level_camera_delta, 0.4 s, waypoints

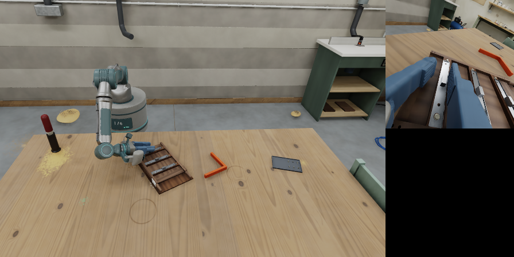R -187 845 1037, 81 31 50, 54 -9 -83, 26. Base. Camera 1654, 2 56 82, 100 -3 0

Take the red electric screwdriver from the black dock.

R501491499
